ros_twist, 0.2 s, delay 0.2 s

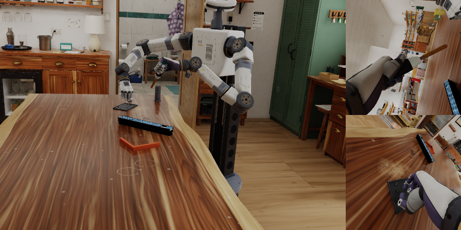R 467 -302 19, -1 0 -100, 30 96 0, 2, tips 18 34 107, 18 60 108, 6 43 74, -10 40 66, -21 39 60. L 549 47 262, 84 -11 -53, -23 82 -53, 0, tips 66 -96 78, 21 -32 81, 6 -27 67, -11 -25 59, -27 -27 55. Base. Camera 1687 1488 574, -64 -72 -28, -76 65 5

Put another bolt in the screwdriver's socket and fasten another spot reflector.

right_twist: {linear: {x: 0.001, y: -0.001, z: -0.001}, angular: {x: 0.00, y: 0.00, z: 0.00}}
right_gripper: {position: 0.002}
right_thumb: {thumb_x: 0.000, thumb_y: 0.000, thumb_z: 0.000}
right_index: {index_x: 0.000, index_y: 0.000, index_z: 0.000}
right_middle: {middle_x: 0.000, middle_y: 0.000, middle_z: 0.000}
right_ring: {ring_x: 0.000, ring_y: 0.000, ring_z: 0.000}
right_little: {little_x: 0.000, little_y: 0.000, little_z: 0.000}
left_twist: {linear: {x: -0.002, y: -0.002, z: -0.002}, angular: {x: 0.00, y: 0.00, z: 0.00}}
left_gripper: {position: 0.000}
left_thumb: {thumb_x: 0.000, thumb_y: 0.000, thumb_z: 0.000}
left_index: {index_x: 0.000, index_y: 0.000, index_z: 0.000}
left_middle: {middle_x: 0.000, middle_y: 0.000, middle_z: 0.000}
left_ring: {ring_x: 0.000, ring_y: 0.000, ring_z: 0.000}
left_little: {little_x: 0.000, little_y: 0.000, little_z: 0.000}
cmd_vel: {linear: {x: 0.000, y: 0.000}, angular: {z: 0.00}}
